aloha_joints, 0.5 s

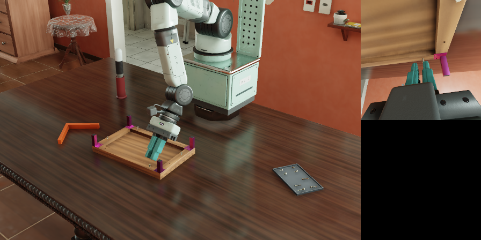R joints -5 58 18 119 -149 42 -29, 504 107 57, 63 1 -78, -8 99 -6, 11. Camera 1365 983 815, -67 -58 -46, -65 76 0
[-0.089, 1.020, 0.307, 2.082, -2.597, 0.725, -0.498, 0.12]

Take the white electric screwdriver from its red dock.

[-0.044, 0.851, 0.225, 2.147, -2.333, 0.502, -0.554, 0.53]
